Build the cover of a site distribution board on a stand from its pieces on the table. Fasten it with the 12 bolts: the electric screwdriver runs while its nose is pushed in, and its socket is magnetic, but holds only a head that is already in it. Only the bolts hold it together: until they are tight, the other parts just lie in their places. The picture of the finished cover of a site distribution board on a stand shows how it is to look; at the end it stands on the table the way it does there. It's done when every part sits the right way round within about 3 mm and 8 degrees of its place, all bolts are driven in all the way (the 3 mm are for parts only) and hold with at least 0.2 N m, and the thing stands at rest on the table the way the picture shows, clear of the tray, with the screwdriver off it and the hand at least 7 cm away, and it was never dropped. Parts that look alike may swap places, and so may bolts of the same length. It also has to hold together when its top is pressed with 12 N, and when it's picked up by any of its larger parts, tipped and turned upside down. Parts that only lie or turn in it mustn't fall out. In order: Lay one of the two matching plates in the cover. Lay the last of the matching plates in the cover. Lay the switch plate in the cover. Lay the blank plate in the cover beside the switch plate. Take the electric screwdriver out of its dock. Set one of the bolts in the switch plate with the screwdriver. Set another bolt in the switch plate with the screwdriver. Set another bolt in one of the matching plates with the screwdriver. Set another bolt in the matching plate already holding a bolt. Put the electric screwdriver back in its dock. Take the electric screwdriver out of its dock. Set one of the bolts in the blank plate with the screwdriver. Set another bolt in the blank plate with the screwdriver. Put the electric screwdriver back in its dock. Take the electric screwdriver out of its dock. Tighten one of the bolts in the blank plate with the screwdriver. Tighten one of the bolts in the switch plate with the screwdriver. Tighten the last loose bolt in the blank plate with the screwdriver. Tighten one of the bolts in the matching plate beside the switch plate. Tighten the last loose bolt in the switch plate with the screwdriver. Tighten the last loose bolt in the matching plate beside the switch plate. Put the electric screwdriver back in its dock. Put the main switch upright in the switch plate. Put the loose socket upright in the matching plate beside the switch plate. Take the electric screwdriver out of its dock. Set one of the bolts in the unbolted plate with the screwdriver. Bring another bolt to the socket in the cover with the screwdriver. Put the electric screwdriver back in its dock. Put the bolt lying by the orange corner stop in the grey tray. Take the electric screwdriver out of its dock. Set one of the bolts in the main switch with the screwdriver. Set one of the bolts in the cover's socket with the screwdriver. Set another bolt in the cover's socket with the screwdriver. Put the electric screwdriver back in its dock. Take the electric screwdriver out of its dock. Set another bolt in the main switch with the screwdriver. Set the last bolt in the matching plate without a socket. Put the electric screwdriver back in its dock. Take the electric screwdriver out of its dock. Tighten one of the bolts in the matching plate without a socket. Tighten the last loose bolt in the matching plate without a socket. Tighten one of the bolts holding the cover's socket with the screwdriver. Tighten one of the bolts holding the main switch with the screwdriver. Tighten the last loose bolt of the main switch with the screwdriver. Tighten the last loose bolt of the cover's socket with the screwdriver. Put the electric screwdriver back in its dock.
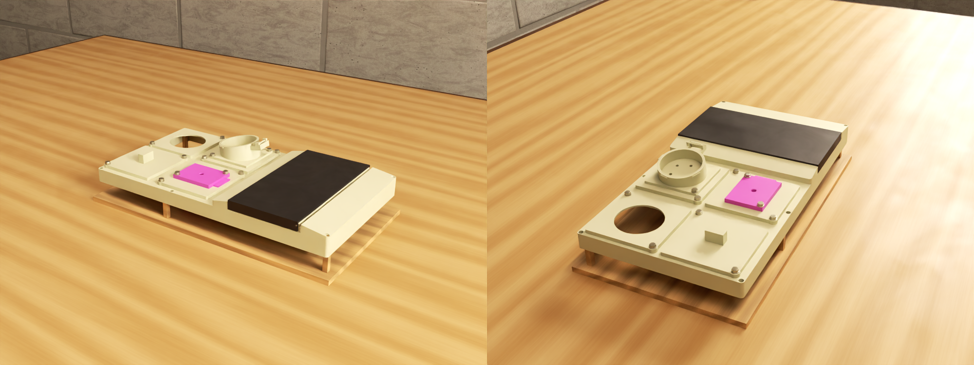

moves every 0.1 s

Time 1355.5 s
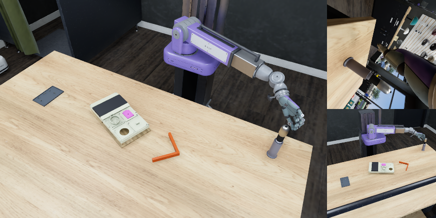C545 R638721445451532419587515454000t564596580i524589610m505593616r487587610l467576596e620696515

R495498496
R490498492
R484499485
R481499480499500500500
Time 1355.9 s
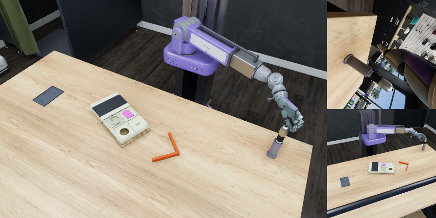C545 R634721441451532419587515454000t564596580i524589610m505593616r487587610l467576596e617696512

R481499478
R483499479
R486499479
R488498480
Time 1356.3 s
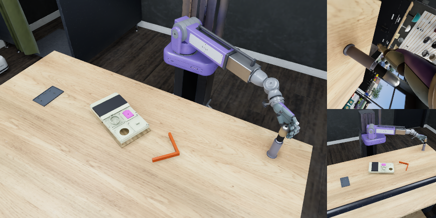C545 R627721431451531419587515453000t564596580i524589610m505593616r487587610l467576596e612696504

R489498481
R490499484
R492500489
R494500493
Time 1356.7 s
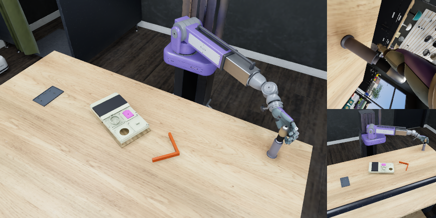C545 R624721425451531418587515454000t564596580i524589610m505593616r487587610l467576596e609696498

hold
hold
hold
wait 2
R499499499
